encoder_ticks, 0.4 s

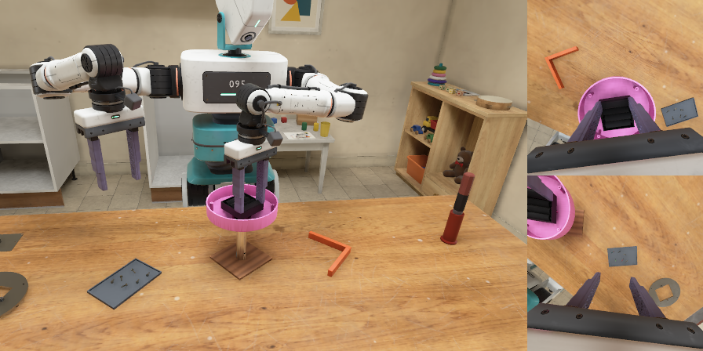R joints 101 54 -82 95 -82 106 7, 468 -301 269, 0 0 -100, 59 -81 0, 68. L joints 92 9 -83 80 90 -98 -73, 475 -1 193, 0 0 -100, 58 -81 0, 62. Torso joints 335. Base. Camera 1258 -123 655, -88 17 -44, 17 98 4
3202,2662,1110,3126,1120,3253,2123,68,3090,2156,1108,2963,3072,933,1214,62,335,0,0,2048

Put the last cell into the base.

3202,2661,1110,3125,1120,3253,2122,68,3088,2155,1109,2957,3074,934,1210,77,334,0,0,2048
